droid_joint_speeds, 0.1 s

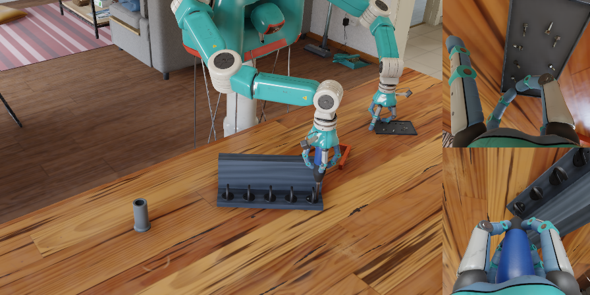R joints 61 34 -48 56 64 -90 -112, 585 -279 904, 0 0 -100, -75 66 0, 28, tips 0 -20 123, 20 0 122, 0 21 123, -22 0 122. L joints 48 46 -68 84 -115 72 57, 458 274 779, 0 0 -100, 99 16 0, 5, tips 0 9 111, 93 0 111, 0 -9 111, -92 0 112. Torso joints 512. Base. Camera 1241 -1269 1702, -62 57 -54, 68 73 0

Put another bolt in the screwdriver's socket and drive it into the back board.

[0.00, 0.00, 0.00, 0.00, 0.00, 0.00, 0.00, 0.90, 0.000, 0.000, 0.000, 0.000, 0.000, 0.000, 0.000, 0.000, 0.000, 0.000, 0.000, 0.000, -0.01, 0.00, -0.02, -0.05, 0.00, -0.04, -0.14, 0.96, 0.000, 0.000, 0.000, 0.000, 0.000, 0.000, 0.000, 0.000, 0.000, 0.000, 0.000, 0.000, 0.000, 0.000, 0.000, 0.00]
